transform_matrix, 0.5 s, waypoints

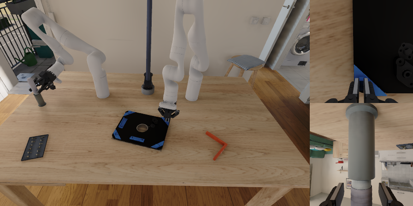R 185 -712 120, 91 -34 -24, 35 94 0, 56. L 344 131 57, 0 0 -100, -25 -97 0, 7. Camera 1072 28 783, -77 2 -64, 0 100 4
right matrix: -0.226 0.345 0.911 0.185 0.080 0.938 -0.336 -0.712 -0.971 -0.003 -0.240 0.120; gripper: 0.056
left matrix: 0.967 -0.255 0.004 0.344 -0.255 -0.967 -0.002 0.131 0.004 0.001 -1.000 0.057; gripper: 0.007

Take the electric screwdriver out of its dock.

right matrix: -0.226 0.345 0.911 0.185 0.079 0.939 -0.336 -0.712 -0.971 -0.004 -0.239 0.119; gripper: 0.016
left matrix: 0.967 -0.255 -0.007 0.344 -0.255 -0.967 0.017 0.131 -0.011 -0.014 -1.000 0.055; gripper: 0.000
